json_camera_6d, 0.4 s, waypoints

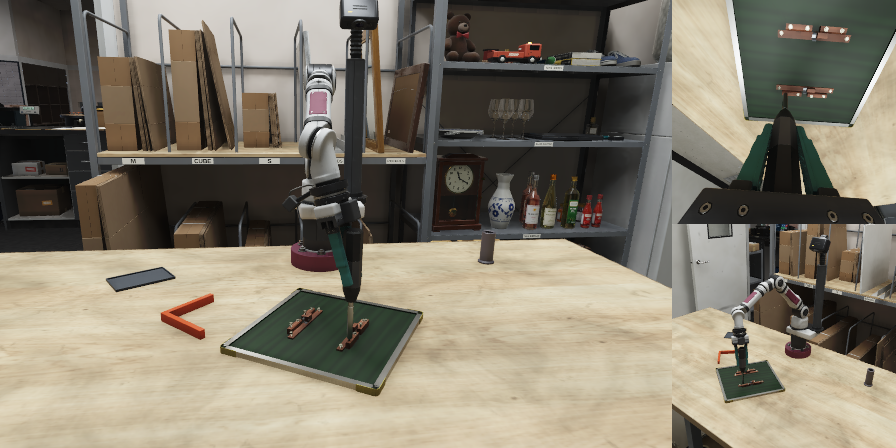R 28 93 821, 25 96 12, 43 -22 88, 33. Camera 1212, 2 -97 -25
{"arm": {"position": [0.028, 0.093, 0.821], "rotation": [-0.869, 0.165, 0.466, 0.428, -0.222, 0.876], "gripper": 0.033}}

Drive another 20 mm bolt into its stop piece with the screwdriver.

{"arm": {"position": [0.028, 0.096, 0.822], "rotation": [-0.869, 0.164, 0.467, 0.428, -0.225, 0.875], "gripper": 0.001}}
